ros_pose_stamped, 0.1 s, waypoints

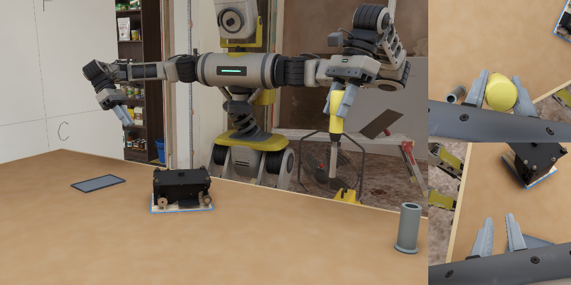R 372 -251 199, -7 60 -79, 96 26 11, 20. L 442 431 298, 26 -23 -94, -65 -76 1, 34. Base. Camera 1280 602 418, -84 -48 -23, -50 87 0
right_pose: {position: {x: 0.3717, y: -0.2506, z: 0.1995}, orientation: {x: -0.560, y: -0.764, z: -0.234, w: 0.219}}
right_gripper: {position: 0.0195}
left_pose: {position: {x: 0.4423, y: 0.4312, z: 0.2977}, orientation: {x: 0.924, y: -0.340, z: 0.165, w: 0.065}}
left_gripper: {position: 0.0343}
base: {forward: 0.0000, left: 0.0000, turn_left: 0.000}

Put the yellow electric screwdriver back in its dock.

right_pose: {position: {x: 0.3723, y: -0.2503, z: 0.1989}, orientation: {x: -0.561, y: -0.761, z: -0.239, w: 0.221}}
left_pose: {position: {x: 0.4371, y: 0.5205, z: 0.2977}, orientation: {x: 0.923, y: -0.340, z: 0.166, w: 0.065}}
left_gripper: {position: 0.0243}
base: {forward: -0.0001, left: 0.0000, turn_left: 0.000}
